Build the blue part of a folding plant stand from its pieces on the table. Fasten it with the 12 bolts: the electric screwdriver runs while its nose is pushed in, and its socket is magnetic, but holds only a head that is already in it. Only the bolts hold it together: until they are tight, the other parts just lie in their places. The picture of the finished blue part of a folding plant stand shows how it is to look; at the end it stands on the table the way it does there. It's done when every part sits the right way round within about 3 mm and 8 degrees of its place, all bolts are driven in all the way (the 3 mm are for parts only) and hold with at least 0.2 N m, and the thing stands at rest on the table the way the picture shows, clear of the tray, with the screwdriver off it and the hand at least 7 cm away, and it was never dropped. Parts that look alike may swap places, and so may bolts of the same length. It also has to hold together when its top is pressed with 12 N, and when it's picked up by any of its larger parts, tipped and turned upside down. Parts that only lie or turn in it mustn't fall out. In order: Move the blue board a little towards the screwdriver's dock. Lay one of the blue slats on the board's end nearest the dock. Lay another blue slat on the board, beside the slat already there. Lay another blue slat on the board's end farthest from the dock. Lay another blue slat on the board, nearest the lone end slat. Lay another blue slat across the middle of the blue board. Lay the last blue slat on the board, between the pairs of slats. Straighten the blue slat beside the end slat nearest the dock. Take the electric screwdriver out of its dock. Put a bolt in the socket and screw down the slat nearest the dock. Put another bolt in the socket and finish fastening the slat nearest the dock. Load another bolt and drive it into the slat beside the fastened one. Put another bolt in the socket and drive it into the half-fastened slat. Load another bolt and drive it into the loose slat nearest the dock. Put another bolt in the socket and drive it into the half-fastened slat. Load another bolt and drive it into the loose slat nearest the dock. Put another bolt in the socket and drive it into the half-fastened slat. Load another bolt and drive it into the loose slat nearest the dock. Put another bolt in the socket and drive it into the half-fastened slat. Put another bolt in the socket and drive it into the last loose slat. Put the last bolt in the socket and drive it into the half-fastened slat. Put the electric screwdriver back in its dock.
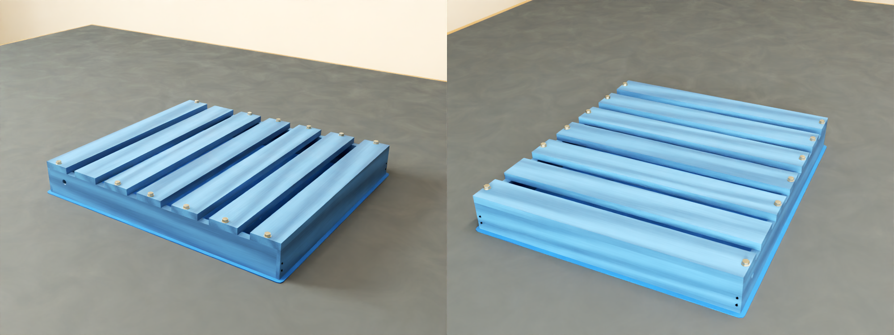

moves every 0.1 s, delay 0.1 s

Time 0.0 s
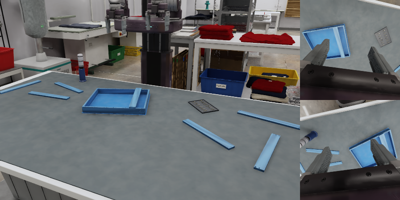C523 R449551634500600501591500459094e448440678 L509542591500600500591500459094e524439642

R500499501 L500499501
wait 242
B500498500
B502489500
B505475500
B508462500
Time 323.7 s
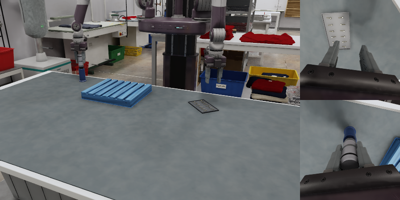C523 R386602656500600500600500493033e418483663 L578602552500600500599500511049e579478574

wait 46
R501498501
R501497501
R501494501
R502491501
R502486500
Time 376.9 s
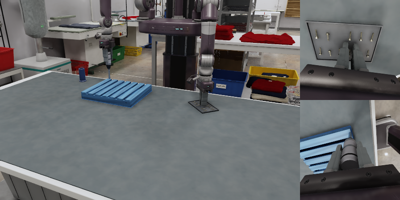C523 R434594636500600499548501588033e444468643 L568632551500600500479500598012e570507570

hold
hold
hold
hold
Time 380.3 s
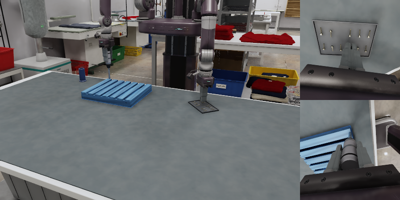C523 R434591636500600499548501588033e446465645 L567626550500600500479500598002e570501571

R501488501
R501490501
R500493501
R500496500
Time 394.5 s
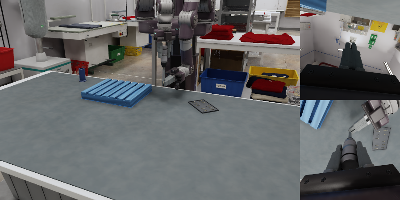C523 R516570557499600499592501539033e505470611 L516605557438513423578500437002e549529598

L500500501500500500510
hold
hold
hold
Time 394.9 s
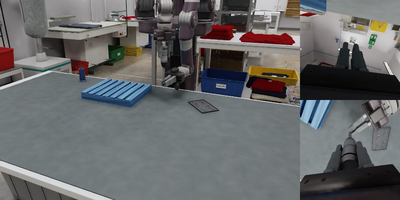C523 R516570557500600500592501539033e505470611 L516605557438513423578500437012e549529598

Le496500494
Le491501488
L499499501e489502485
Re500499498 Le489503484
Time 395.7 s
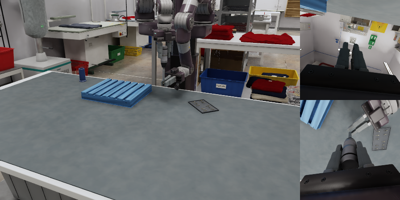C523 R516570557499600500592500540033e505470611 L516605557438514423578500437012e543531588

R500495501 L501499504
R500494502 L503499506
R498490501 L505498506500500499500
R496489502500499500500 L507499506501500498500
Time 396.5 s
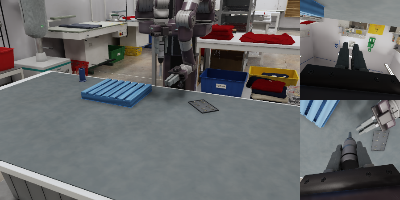C523 R509564559500600499587500550033e501464614 L523606558442525422579491439012e545526587

R459496511501484500500 L516508488506499479500
R455499511500485501500 L519509487508499477500
R453501511500488501500 L521510487510500476500
R452504511501491501500 L522510487511501476500e506469484
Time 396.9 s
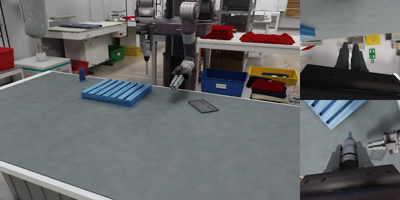C523 R489564563500600500574500568033e490461616 L531611552456551426572472437012e549514580

R452506509500493501500 L523510488513502477500
R452509508500494500500 L522509487514503478500
R452510508500494500500 L522509488515504479500
R451508507500495501500 L522508489516505481500
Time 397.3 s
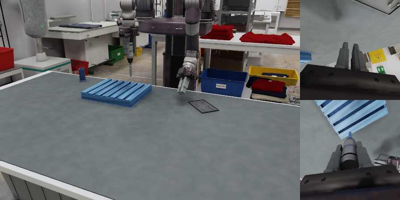C523 R468568567501600500566499575033e478463616 L541615546474576441557463427012e554502574

R452508508500495501500 L522508489517506483500
R452508508500495501500 L522508488518507484500
R452508508500495501500 L521507488519508486500
R453508507499495501500 L521506489520508488500
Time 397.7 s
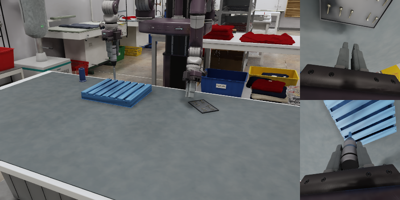C523 R446572570500600501560499580033e466467616 L550620541489593466540473412012e559497570

R460508506499496501500 L518504491517507491500e509501486
R473505505500497501500e485513502 L511503495511505495500e504502485
R481502503 L508503495507503497500e502503484
R484501504500499500500e490510501 L508502497506502498500e502503487
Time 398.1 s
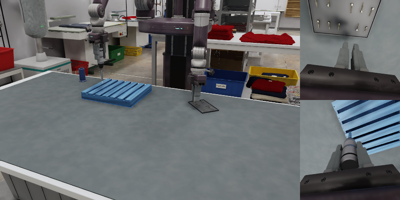C523 R433576572500600501556500583033e458472617 L556622538497599485530487406012e562497564

R484501503500498500500 L506502498505502499500
R483503504500498500500 L505504499505503499500
R473503504499497500500 L506504496506503499500
R462507506500496500500 L508508497508503499500
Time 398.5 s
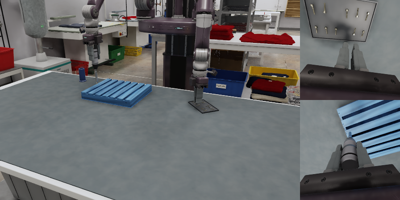C523 R423577573500600500553500585033e453476618 L559624536499600494526495404012e564500561

R461509505500496501500 L506509498506503499500
R467510505499497501500 L503508499
R478510505499498501500 L502506500
R487510504500498501500 L501503501500500500500
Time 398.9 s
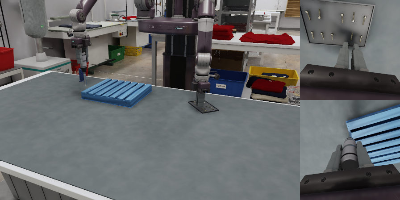C523 R409583575500600500549500587033e444484619 L560628536500600500524500403012e565505561

R494509503 L501501501
R499508501
R501506501
R501502501
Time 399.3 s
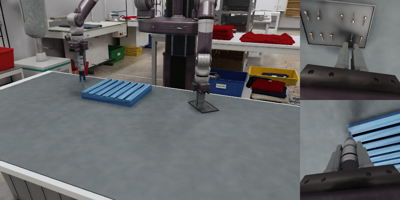C523 R407587576500600501548500588033e443488619 L560628536500600500524500403012e565505561

R501500501
hold
hold
hold
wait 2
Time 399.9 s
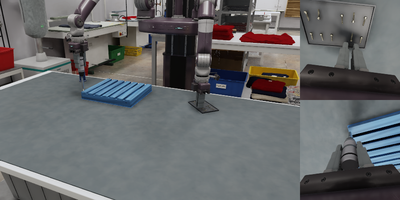C523 R407587576500600501548500588033e443489619 L560628536500600500524500403012e565505561

hold
hold
hold
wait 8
R500499500
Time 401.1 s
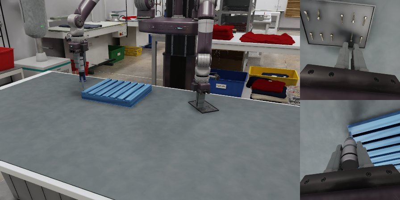C523 R407587576500600501548500588033e443489619 L560628536500600500524500403012e565505561

R500501498
R500501499
R500501500
R501500501
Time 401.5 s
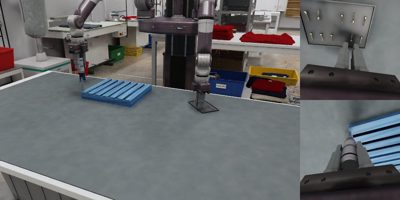C523 R407589575500600501548500588033e443491618 L560628536500600500524500403012e565505561

R502499502
R502499503
hold
R501499503
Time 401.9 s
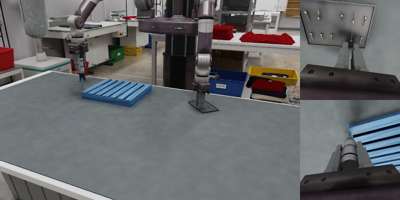C523 R407589575499600500548500588033e443490618 L560628536500600500524500403012e565505561

R501499503
hold
R499499502
R499499501
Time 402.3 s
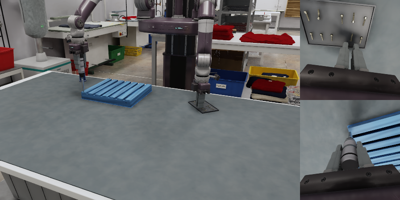C523 R407589576499600500548500588033e443490619 L560628536500600500524500403012e565505561

R499499500
R500498499
hold
R503499500
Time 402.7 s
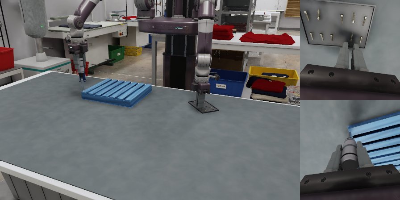C523 R407589575500600501548499588033e443490618 L560628536500600500524500403012e565505561

hold
R503498501
R502499501
hold
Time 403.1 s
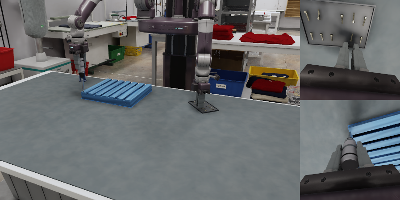C523 R407589575499600501548500588033e443490618 L560628536500600500524500403012e565505561

R499499501
R499499501
R500499501499500500500
hold
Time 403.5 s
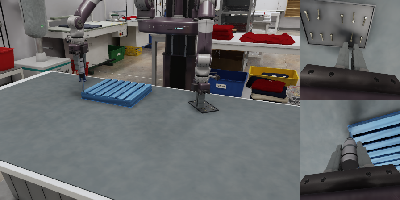C523 R407589575500600501548499588033e443491618 L560628536500600500524500403012e565505561

hold
hold
hold
hold
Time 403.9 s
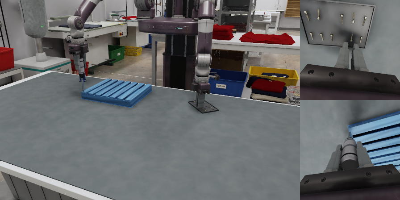C523 R407590575500600500548500588033e443491618 L560628536500600500524500403012e565505561

hold
hold
hold
hold
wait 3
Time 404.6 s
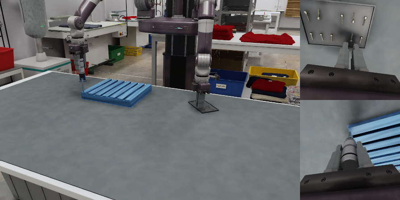C523 R407590575500600500548500588033e443491618 L560628536500600500524500403012e565505561

hold
hold
hold
hold
hold
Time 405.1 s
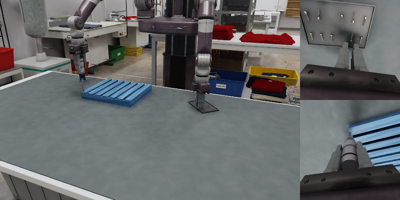C523 R407590575500600500548500588033e443491618 L560628536500600500524500403012e565505561

hold
hold
hold
hold
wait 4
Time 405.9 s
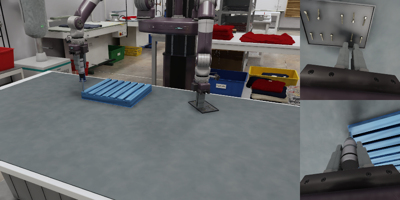C523 R407590575500600500548500588033e443491618 L560628536500600500524500403012e565505561

hold
hold
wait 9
L502499501
R500500501 L504500502
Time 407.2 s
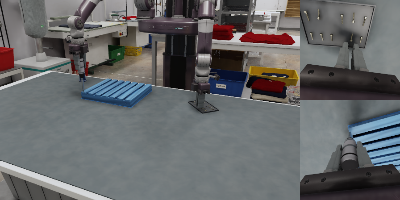C523 R407590575500600500548500588033e443491618 L560628536500600500524500403012e565505561

R500502501 L507501503
R501504501 L511502504500499500500
R500504501 L513502504
R500504501 L513502504
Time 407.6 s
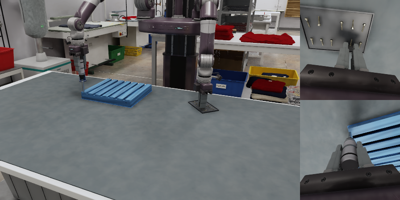C523 R407591575500600501548499588033e442492618 L565629537500600500524501403012e568506560

R500505501 L511503503
L507504502500500499500
L504504501
L501503500
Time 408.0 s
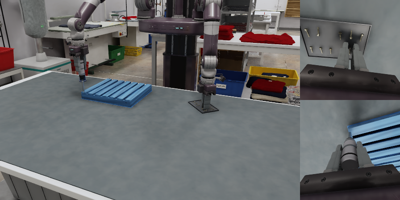C523 R407592575500600501548499588033e442493618 L568631538500600501524500403012e570508560

R500503501 L500502500
hold
R500503501 L500500501
hold
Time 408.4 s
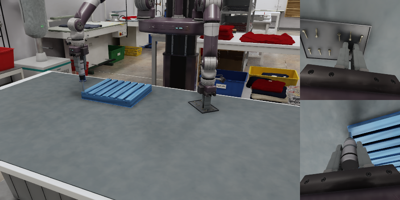C523 R407592575500600501548499588033e442493618 L568632538500600500524500403012e570509560

R500503501
hold
R500503501
hold
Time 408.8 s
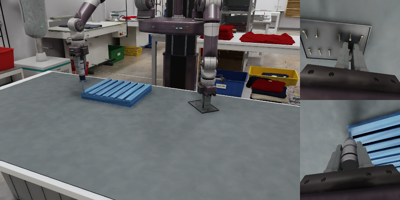C523 R407592575500600501548499588033e442493618 L568632538500600500524500403012e570509560

R500503501
hold
R500503501
hold
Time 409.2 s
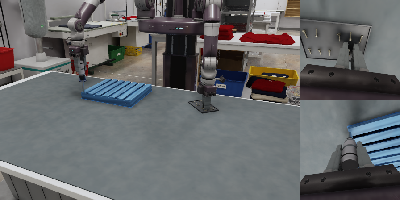C523 R407592575500600501548499588033e442493618 L568632538500600500524500403012e570509560

R500503501
hold
R500503501
hold
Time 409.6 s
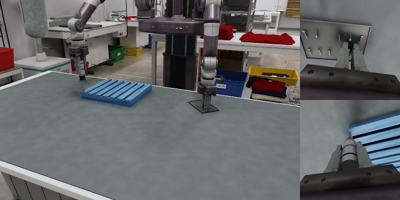C523 R407592575500600501548499588033e442494618 L568632538500600500524500403012e570509560

R500503501
hold
R500503501
hold
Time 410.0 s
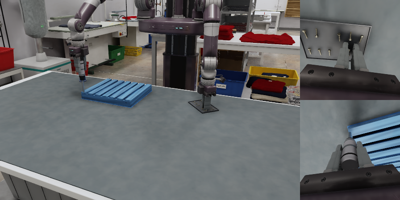C523 R407593575500600501548499588033e442494618 L568632538500600500524500403012e570509560

R500503501
hold
R500503501
hold
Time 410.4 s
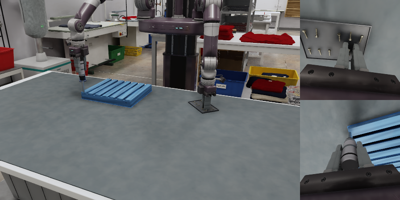C523 R407593575500600501548499588033e442494618 L568632538500600500524500403012e570509560

R500503501
hold
R500503501
hold
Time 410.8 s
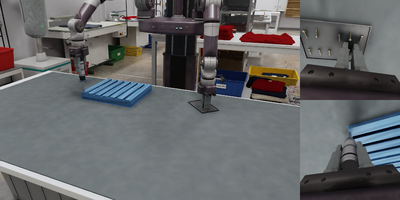C523 R407593575500600501548499588033e442494618 L568632538500600500524500403012e570509560

R500503501
hold
R500503501
hold
